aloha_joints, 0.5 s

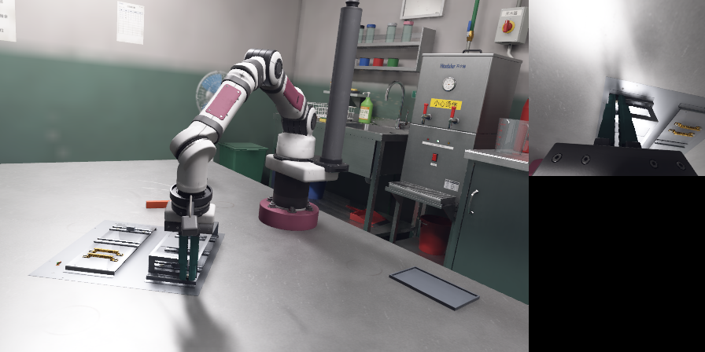R joints -33 61 65 -27 75 135, 415 236 27, -10 -18 -98, 86 -50 0, 4. Camera 711 862 376, -57 -79 -22, -82 56 10
[-0.570, 1.068, 1.142, -0.477, 1.307, 2.356, 0.06]

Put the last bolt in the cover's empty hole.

[-0.569, 1.073, 1.140, -0.476, 1.303, 2.357, 0.00]
